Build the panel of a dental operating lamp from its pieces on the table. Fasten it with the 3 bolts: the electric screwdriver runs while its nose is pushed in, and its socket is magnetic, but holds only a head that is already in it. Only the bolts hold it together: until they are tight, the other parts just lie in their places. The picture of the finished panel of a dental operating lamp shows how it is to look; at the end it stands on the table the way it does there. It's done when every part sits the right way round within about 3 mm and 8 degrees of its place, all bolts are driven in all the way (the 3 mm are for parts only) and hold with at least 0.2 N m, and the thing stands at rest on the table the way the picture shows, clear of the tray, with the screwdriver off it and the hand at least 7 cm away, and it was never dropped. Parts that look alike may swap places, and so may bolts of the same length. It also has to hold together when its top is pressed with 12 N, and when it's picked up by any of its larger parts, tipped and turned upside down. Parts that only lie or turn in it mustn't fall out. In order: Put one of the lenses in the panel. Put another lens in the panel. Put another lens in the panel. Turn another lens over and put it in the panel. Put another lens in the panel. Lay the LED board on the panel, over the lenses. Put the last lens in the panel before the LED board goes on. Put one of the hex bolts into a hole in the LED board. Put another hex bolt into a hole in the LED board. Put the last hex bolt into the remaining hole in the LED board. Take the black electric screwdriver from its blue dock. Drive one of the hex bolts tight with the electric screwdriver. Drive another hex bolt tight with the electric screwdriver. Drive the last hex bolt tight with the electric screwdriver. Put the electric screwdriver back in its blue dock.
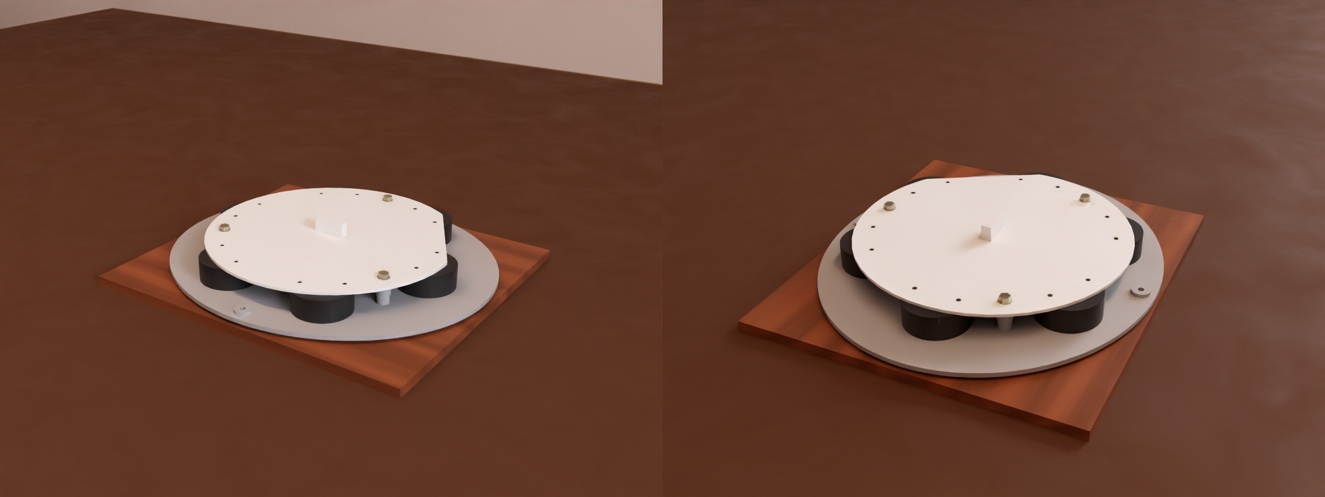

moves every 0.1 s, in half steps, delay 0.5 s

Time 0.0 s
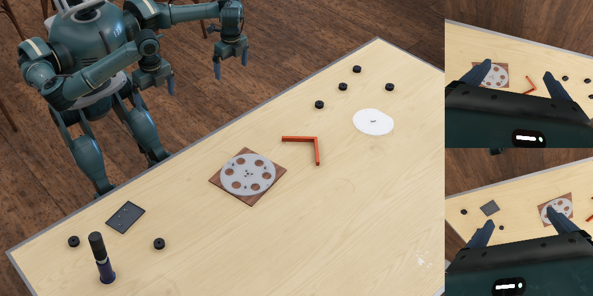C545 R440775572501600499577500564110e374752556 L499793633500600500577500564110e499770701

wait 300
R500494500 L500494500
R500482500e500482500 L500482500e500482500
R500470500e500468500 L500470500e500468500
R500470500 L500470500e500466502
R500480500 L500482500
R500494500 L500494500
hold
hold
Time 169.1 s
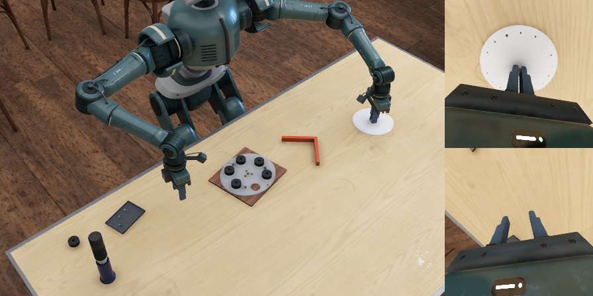C545 R454839531500600499546499411042e392765567 L636859637500600500477500597005e601779699

R498500498
hold
hold
hold
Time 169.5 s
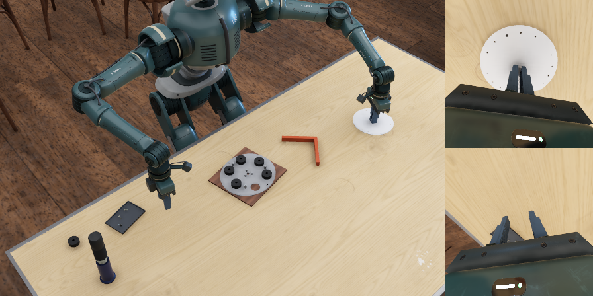C545 R445837522500600499546499411042e389767569 L636859637500600500477500597005e601779699

hold
hold
hold
hold
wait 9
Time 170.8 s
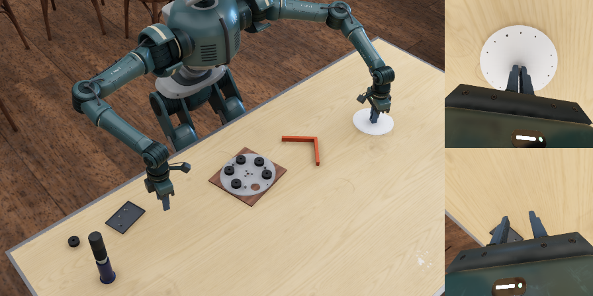C545 R444837522500600499546499411042e388767570 L636859637500600500477500597005e601779699

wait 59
R498500500500500500522
R488500499500504500500 L500492500
R476500501500508500500 L500482500
R452500501500514500500 L500466500
R430502500500522500500 L496452500500498500500
R411502499500528500500 L484446502500492500500
R400504501500530500500 L470446501500482500500
R400504501500532500500 L448454502500470500500
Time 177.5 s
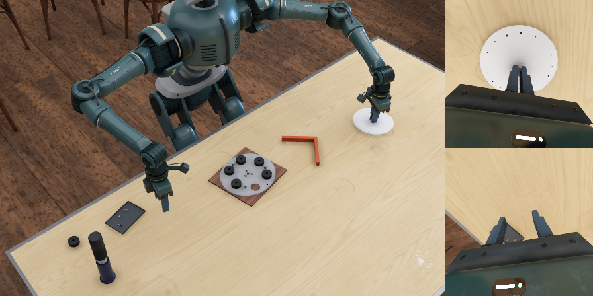C545 R442837522500600499545499410058e388767570 L636858637500600500477500597005e601778699

R398504501500532500500e463530548 L432462503500462500500
R408504502500528500500 L428474504500460500500e499484528
R422502500500524502500e481520532 L434480503500462502500
R446502500500518502500 L450486501500470502500
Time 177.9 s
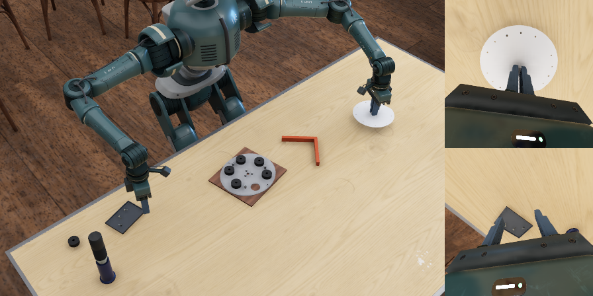C545 R426838522500600499528499404064e380771577 L634847637501600499473501596005e602774702

R468502501500512500500 L468494501500482502500
R484500502 L486496500500492500500
hold
hold
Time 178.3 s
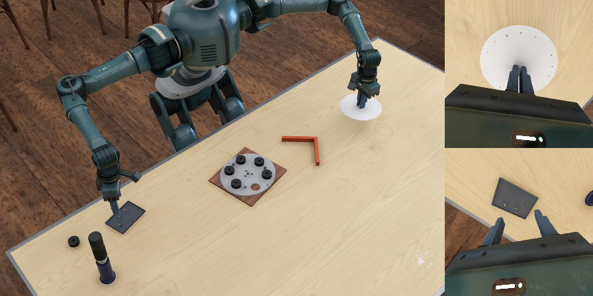C545 R405838522500600499506499400064e371776588 L619839637501600499447501585005e602770709

hold
hold
B500499500
B500495500
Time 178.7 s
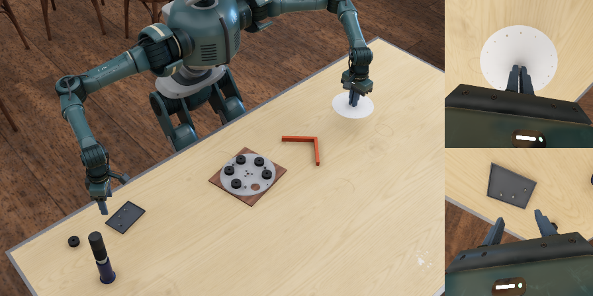C545 R399839522500600499499499400064e369778592 L614838638501600499437501578005e602769711

B500489500
L498500500 B500483501
B500477501
B500472501
B499469501
B499467501
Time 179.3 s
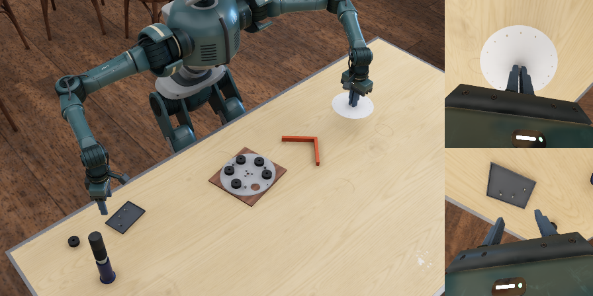C545 R398839522500600499499499400064e369778591 L614838638501600499438501578005e601769711

B500467501
B500467501
B500470501
B500474501
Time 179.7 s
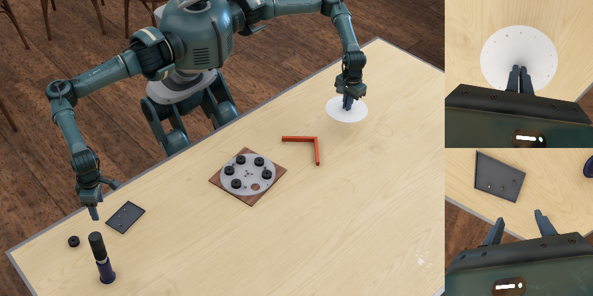C545 R391839516499600499499499400064e362778585 L606838632501600499437501578005e593769705

B500479500
B500485500
B500491500
hold
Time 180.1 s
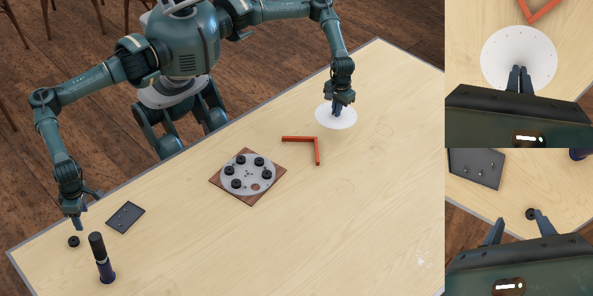C545 R381839507500600499499499400064e351778575 L596838624501600500437501578005e582769696

hold
hold
hold
hold
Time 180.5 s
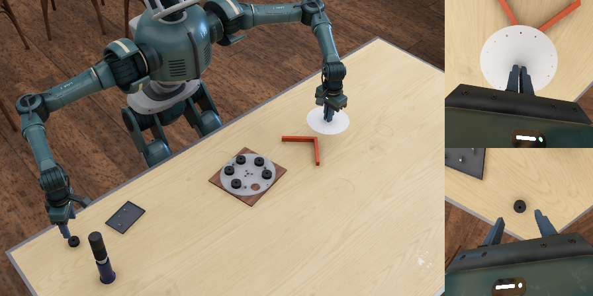C545 R373839500500600499499499400064e343778569 L587838617501600500437501578005e575769690

hold
hold
hold
hold
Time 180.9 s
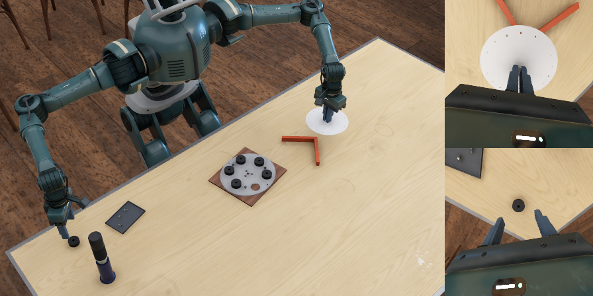C545 R373839500500600499499499400064e343778569 L587838617501600500437501578005e574769690

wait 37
R500500500500500500496
R500508500
R500518500500500500490
R500534500
R502548502
R502554502500498500500
R500552500
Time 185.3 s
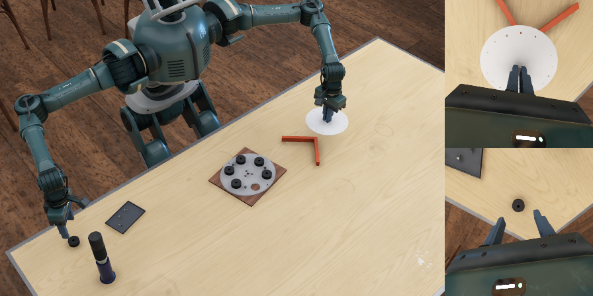C545 R372839500500600499499499400060e343778568 L587838617501600500437501578005e574769690

R498544500e508484485
R500534500500500500500
R502524500
R502516500
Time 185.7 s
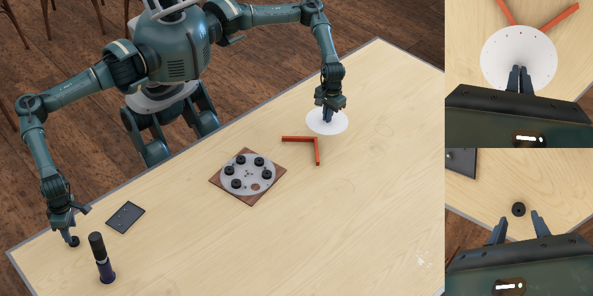C545 R373846500500600500499500400050e343778567 L587838617501600500437501578005e574769690

hold
hold
R500500500500500500460
R500500500500500500460
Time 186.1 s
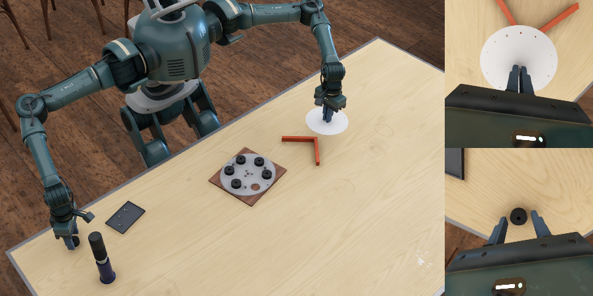C545 R373856500499600500500500400050e345775564 L587838617501600500437501578005e574769690

R500500500500500500460
R500500500500500500462
hold
hold
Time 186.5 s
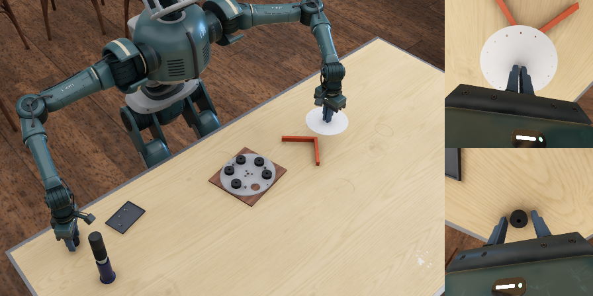C545 R373858500499600500500500400050e346774563 L587838617501600500437501578005e574769690

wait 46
R500496500
R498488500
R500474500
R502458502
R511450505
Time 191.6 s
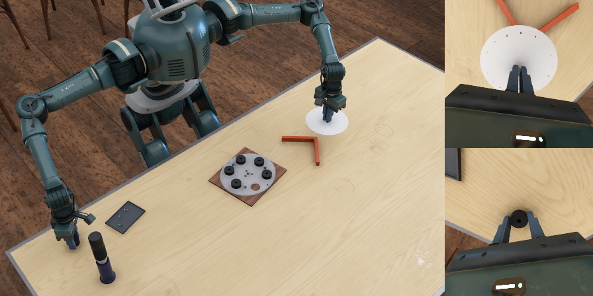C545 R373858500499600500500500400035e346774563 L587838617501600500437501578005e574769690

R523452510500502500500
R544464515500504500500
R563480523502506500500
R580490530502506500500
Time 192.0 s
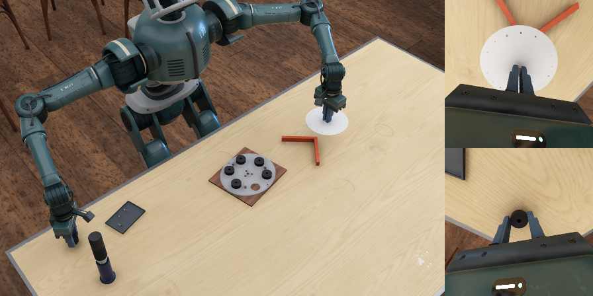C545 R373854500499600500500500400035e345775565 L587838617501600500437501578005e574769690

R590496533500506500500
R592498534500506500500
R594498536500506500500
R594500536500508500500
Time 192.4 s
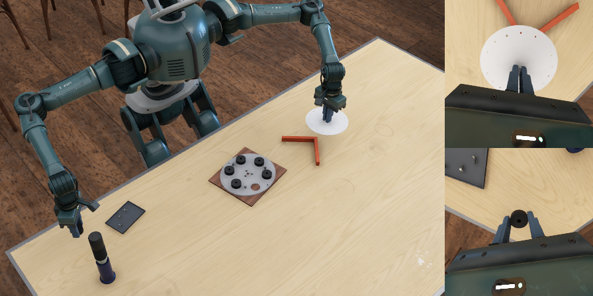C545 R380844503499600499498499400035e343775567 L587838617501600500437501578005e574769690

R592500536502508498500
R592500536502506498500
R594500536500506500500
R594500534500508500500
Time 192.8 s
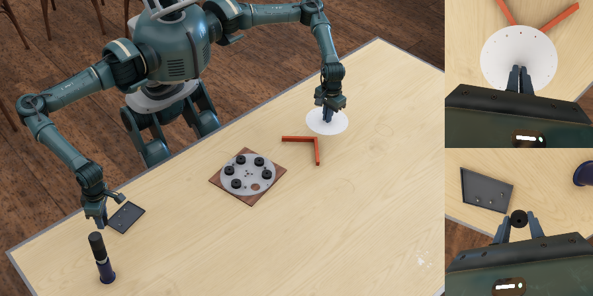C545 R399843510499600499493499400035e347773562 L587838617501600500437501578005e574769690

R594500534500508498500
R592500532500506498500
R592500534500506500500
R592500532500508500500
